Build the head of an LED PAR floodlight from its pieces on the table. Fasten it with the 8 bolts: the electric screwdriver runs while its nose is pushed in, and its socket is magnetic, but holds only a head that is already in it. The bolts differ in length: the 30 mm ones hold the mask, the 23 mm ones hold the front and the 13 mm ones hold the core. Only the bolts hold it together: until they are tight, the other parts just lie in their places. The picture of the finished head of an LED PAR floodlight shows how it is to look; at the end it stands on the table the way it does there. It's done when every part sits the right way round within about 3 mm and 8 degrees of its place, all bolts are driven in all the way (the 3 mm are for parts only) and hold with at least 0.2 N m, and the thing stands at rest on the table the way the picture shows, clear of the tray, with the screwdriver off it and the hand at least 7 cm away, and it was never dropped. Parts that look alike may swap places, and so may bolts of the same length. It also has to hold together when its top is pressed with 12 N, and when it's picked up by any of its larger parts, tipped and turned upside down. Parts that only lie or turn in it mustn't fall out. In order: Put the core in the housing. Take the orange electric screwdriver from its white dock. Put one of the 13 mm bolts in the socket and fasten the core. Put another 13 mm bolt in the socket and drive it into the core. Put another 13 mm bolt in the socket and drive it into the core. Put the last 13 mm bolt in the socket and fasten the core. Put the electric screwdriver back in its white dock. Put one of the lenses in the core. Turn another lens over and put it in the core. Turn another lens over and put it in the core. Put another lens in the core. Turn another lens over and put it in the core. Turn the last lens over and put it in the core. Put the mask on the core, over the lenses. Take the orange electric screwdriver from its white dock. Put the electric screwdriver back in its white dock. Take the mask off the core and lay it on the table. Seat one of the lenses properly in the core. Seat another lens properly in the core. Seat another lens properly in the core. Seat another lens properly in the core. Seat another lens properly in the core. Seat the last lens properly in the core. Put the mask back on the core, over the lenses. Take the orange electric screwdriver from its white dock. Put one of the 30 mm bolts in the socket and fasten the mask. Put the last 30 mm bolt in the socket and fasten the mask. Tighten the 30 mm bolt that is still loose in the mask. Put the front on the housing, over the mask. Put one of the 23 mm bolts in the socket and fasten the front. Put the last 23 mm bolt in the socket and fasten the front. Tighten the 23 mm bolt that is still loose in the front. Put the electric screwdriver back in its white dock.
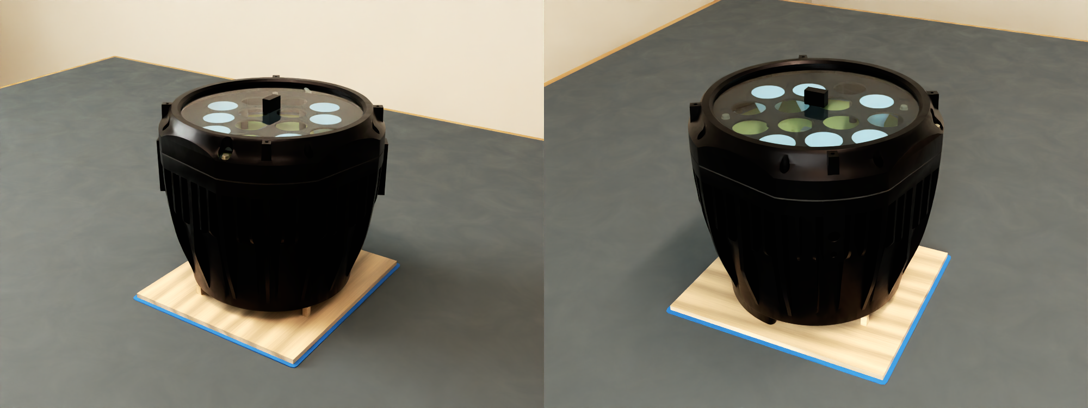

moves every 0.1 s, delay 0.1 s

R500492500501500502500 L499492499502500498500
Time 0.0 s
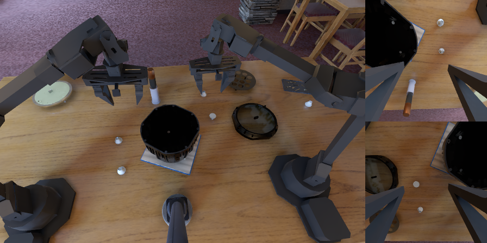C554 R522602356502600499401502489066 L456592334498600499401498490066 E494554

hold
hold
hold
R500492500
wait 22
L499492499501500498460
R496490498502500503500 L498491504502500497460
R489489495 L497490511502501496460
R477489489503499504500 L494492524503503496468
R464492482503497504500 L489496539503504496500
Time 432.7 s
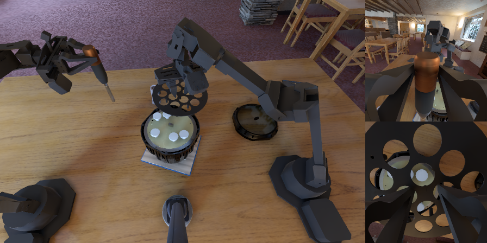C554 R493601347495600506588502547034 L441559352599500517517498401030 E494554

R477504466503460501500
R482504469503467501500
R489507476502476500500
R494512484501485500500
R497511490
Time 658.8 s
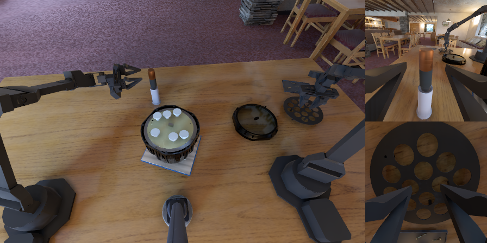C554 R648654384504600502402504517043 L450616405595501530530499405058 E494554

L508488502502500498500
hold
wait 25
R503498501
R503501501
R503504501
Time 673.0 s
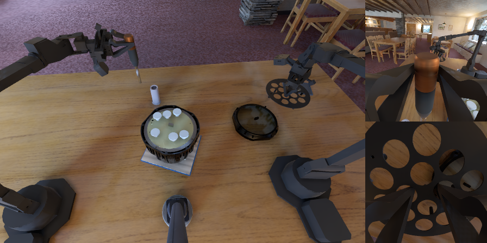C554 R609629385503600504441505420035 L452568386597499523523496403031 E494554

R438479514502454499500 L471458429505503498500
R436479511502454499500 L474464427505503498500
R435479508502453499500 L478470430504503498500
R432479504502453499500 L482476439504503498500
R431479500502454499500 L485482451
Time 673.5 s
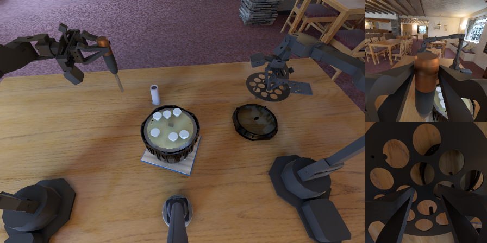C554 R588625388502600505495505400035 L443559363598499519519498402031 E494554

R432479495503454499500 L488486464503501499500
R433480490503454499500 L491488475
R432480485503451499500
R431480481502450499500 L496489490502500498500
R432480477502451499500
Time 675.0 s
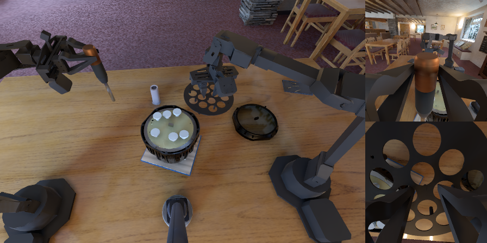C554 R517610357497600506595501530035 L440558352599499517517499401031 E494554

R442474471502470502500
R442476470502471502500
R445479468502471502500
R451483464502471501500
R458489463502473501500
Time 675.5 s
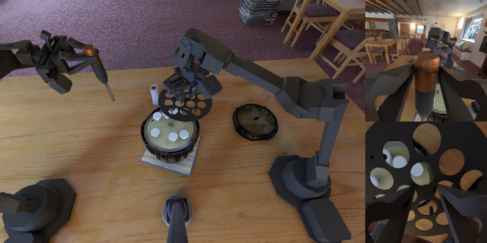C554 R495604346496600506575500566035 L440558352599499517517499401031 E494554

R467497467501478501500
R476502473501483501500
R486504483
R493504490501494502500
R497505494
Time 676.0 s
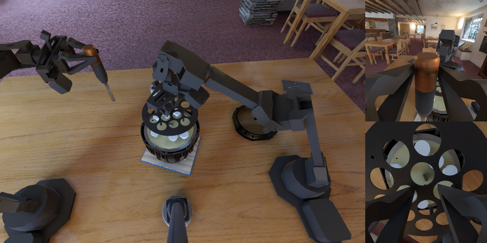C554 R486607336496600505560498580035 L440558352599499517517499401031 E494554

R500504496
R501497496
hold
R501484496
R501482496501499504500
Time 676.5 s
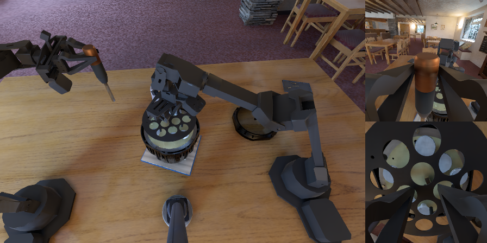C554 R485614336498600505559497581035 L440559352599499517517499401031 E494554

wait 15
R500483496
R500484495
R500485493
R501485493
R501483494
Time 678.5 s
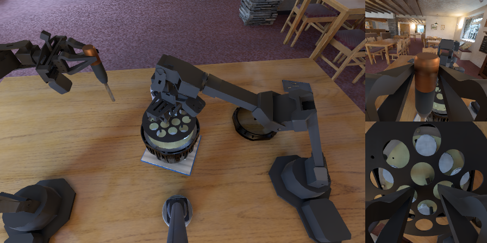C554 R485615335498600504558497581035 L440559352599499517517499401031 E494554

hold
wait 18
R502481499
R503481501501501505500
R503481502501502505500
hold
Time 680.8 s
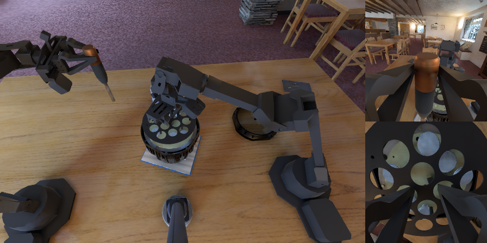C554 R485616335498600505558497581034 L440559352599499517517499401031 E494554

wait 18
R502482502
R502483502
R502485502501501504500
R502486502
R502487500
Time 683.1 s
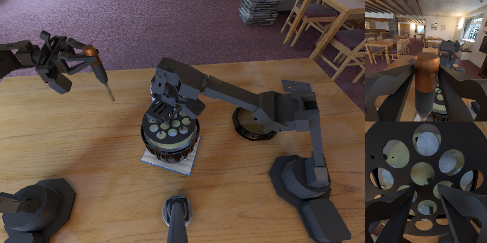C554 R485616335498600505559497581034 L440559352599499517517499401031 E494554

R502487498
R501487497
R501486497
R500487497
R500487497
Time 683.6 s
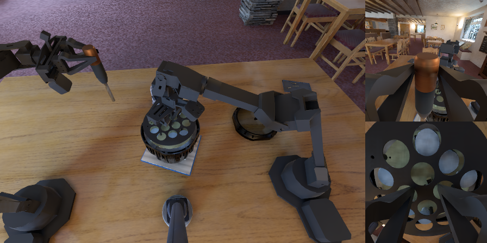C554 R486619335498600504559497580034 L440559352599499517517499401031 E494554

hold
hold
R501482497
R501481497
hold
hold
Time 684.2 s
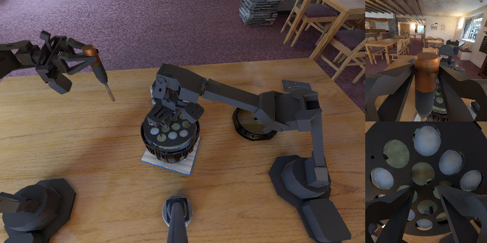C554 R485620335498600505559497580034 L440559352599499517517499401031 E494554

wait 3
R501481499
R502482501
R502483502501499505500
R502484503
hold
R502483502
R502482502501500504500
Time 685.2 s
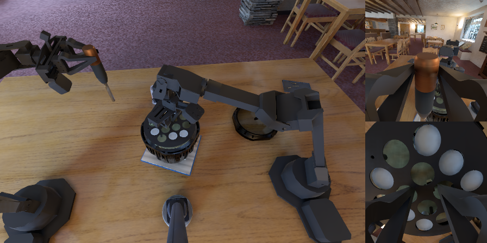C554 R486621335498600505559498581034 L440559352599499517517499401031 E494554

hold
hold
hold
hold
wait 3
R501482502501500504514
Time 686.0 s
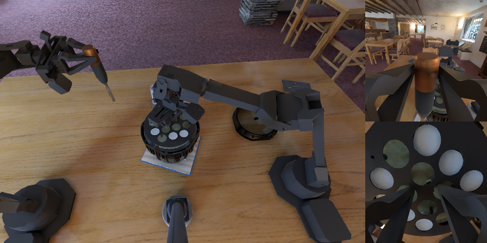C554 R486621335498600505559498581034 L440559352599499517517499401031 E494554

hold
R501482502501500504495
R502482503502500504495
R502482503502500504495
hold
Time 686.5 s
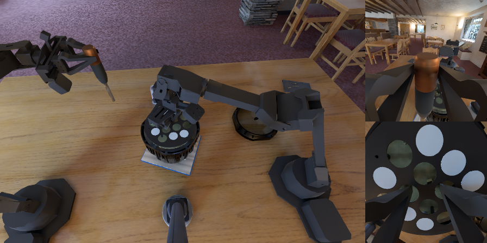C554 R486621335498600505559498581043 L440559352599499517517499401031 E494554

R502482502501500504495
hold
hold
hold
hold
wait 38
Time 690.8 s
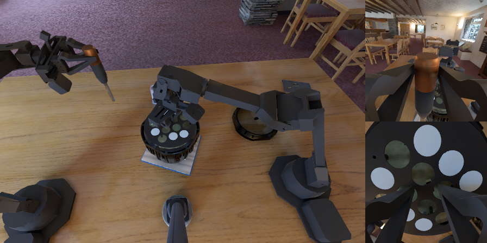C554 R486621335498600505559497581036 L440559352599499517517499401031 E494554

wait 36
R500483500
R500484498
hold
R499484498501500504497
hold
hold
hold
hold
hold
hold
hold
hold
hold
hold
hold
hold
hold
hold
hold
hold
hold
hold
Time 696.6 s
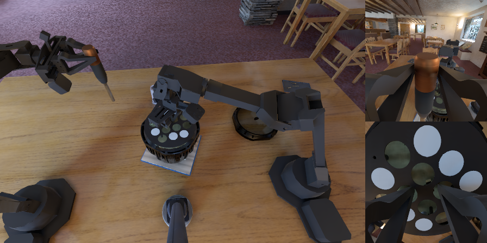C554 R486621335498600505559497581035 L440559352599499517517499401030 E494554

hold
R500484498
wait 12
R500484500
R500485501501499504500
R500485502
hold
hold
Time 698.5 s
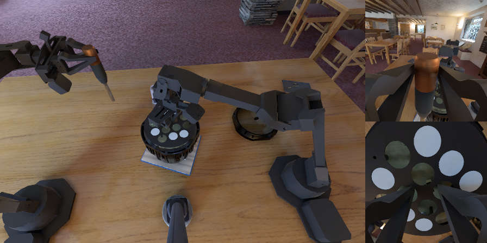C554 R486621335497600505558497581035 L440559352599499517517499401030 E494554

hold
hold
hold
hold
hold
hold
hold
hold
R501485502501500503504
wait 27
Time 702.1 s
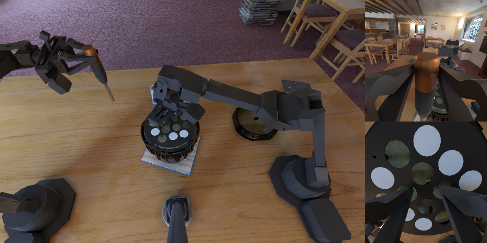C554 R486621335498600505558497581039 L440558352599499517517499401030 E494554

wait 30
R500486501
R499488502
R498489502500500502500
R498487502
R498484502
R499480502
R500476505501501503500
R502474509501504503500
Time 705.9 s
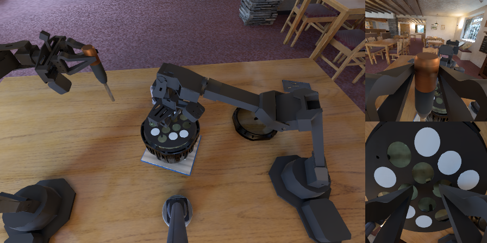C554 R486619335498600505558497581039 L440558352599499517517499401030 E494554

R507473518501507503500 L501487498
R514473530501512504500 L507485503502500499500
R523476542501517504471 L515484510
R533481552501522505500 L527484518501500500500
R541483556501525505500 L538484524500500501500
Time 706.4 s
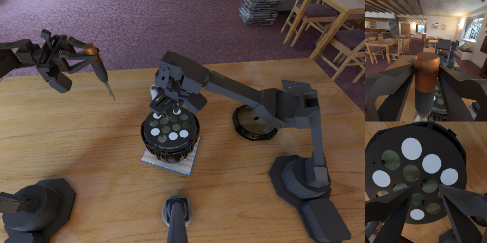C554 R490615343499600505567497574031 L442558354598500518518499402030 E494554

R543487554502524505500 L549485529500499501500
R545490551502524505500 L557485530500499501500
R548493548502524504500 L564485529501498500500
R553494547502526504500 L568485526501498500500
R558496546502527504500 L569484522502498499500
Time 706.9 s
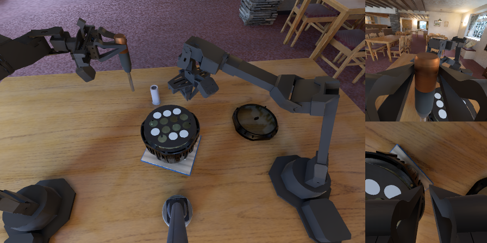C554 R504616362499600505586498551009 L459558365598505519519496402030 E494554

R561498543502528504500 L570484517502498498500
R564499538502528504500 L570484511503498497500
R565500533502528504500 L571484505503498495500
R567501528502528503500 L571484498503498494500
R568502523502528503500 L568484493503498494500
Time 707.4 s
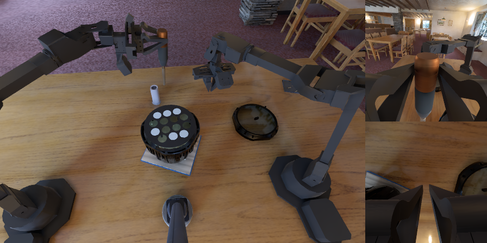C554 R528621378500600505599499515009 L487559374597506522523495403030 E494554

R569504518502528503500 L561484488503498494500
R569505516503528503500 L551484486503498493500
R567505517503528503500 L536484485504498493500
R563504523503529503500 L523486487
R557503532502529502500 L511491491502499496500
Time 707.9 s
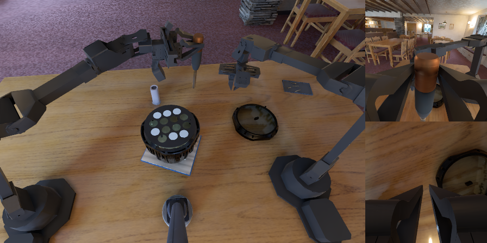C554 R557627387502600505596500474009 L512562371597502525525495403030 E494554

R553502541502529502500 L504493495501499497500
R550501549502528502500 L500492496
R549500555502528502500
R551498556502528502500 L498489496501500498500
R553498554503528501500
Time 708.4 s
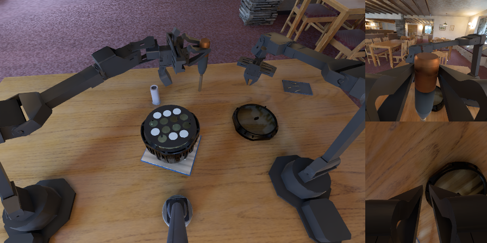C554 R576631400502600505582501442009 L514564370597501526526495403030 E494554

R556499552503527501500
R559501549503526501500 L498485495
R561502545503526501500
R564503540503526501500
R565503536503526501500
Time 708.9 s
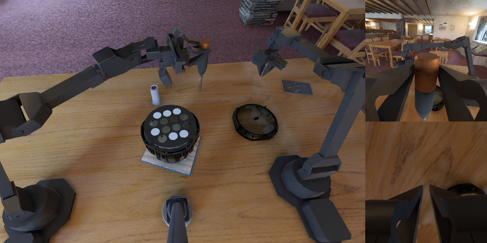C554 R598634419503600504555501417009 L514564370597502526526495404030 E494554

R566503531503524501500
R564503526503523500500
R564503521503522500500
R566503519503522500500
R570504516503523500500
